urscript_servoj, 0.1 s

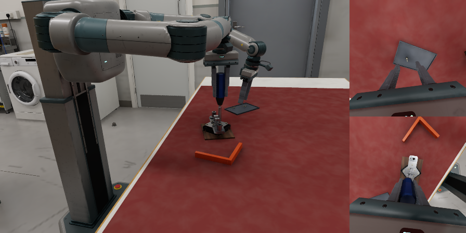R joints 85 8 -87 95 -95 92 -20, 552 69 162, 0 0 -100, -96 -29 0, 34. L joints 84 43 -104 79 -87 83 20, 634 356 44, -20 5 -98, -28 -96 0, 56. Torso joints 690. Base. Camera 672 -957 488, -28 88 -38, 96 27 -6
servoj([1.4899, 0.1385, -1.5269, 1.6600, -1.6509, 1.6093, -0.3501]) # right
rq_move(187) # right
servoj([1.4723, 0.7419, -1.8106, 1.3713, -1.5119, 1.4478, 0.3439]) # left
rq_move(143) # left
set_torso([0.690])
set_base([0.000, 0.000, 0.0000])

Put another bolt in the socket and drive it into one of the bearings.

servoj([1.4856, 0.1383, -1.5320, 1.6609, -1.6589, 1.6050, -0.3486]) # right
rq_move(207) # right
servoj([1.4572, 0.7354, -1.8123, 1.3588, -1.5178, 1.4346, 0.3396]) # left
rq_move(223) # left
set_base([0.000, 0.000, 0.0002])
